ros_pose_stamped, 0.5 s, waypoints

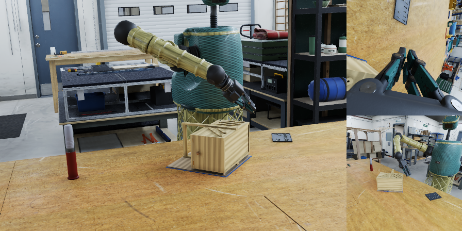R 705 -78 217, 2 72 -69, 43 62 66, 6. Base. Camera 2424 -895 626, -94 25 -22, 26 96 -5
pose: {position: {x: 0.7049, y: -0.0781, z: 0.2172}, orientation: {x: -0.206, y: -0.897, z: -0.384, w: 0.075}}
gripper: {position: 0.0062}
base: {forward: 0.0000, left: 0.0000, turn_left: 0.000}

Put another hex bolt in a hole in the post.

pose: {position: {x: 0.7555, y: -0.1422, z: 0.2311}, orientation: {x: -0.401, y: -0.761, z: -0.460, w: 0.219}}
gripper: {position: 0.0000}
